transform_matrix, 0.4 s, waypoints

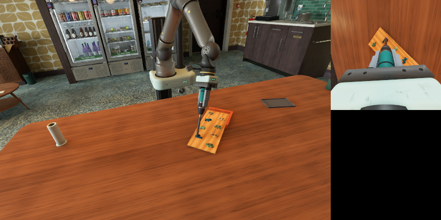R 628 38 150, 33 -26 -91, -94 -9 -32, 33. Base. Camera 1218 -241 522, -84 15 -53, 22 97 -8
matrix: 0.003 -0.944 0.330 0.628 -0.960 -0.095 -0.264 0.038 0.281 -0.316 -0.906 0.150; gripper: 0.033
base: 0.000 0.000 0.000

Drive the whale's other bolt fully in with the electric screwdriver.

matrix: -0.329 -0.904 0.273 0.634 -0.937 0.275 -0.217 0.039 0.121 -0.327 -0.937 0.165; gripper: 0.023
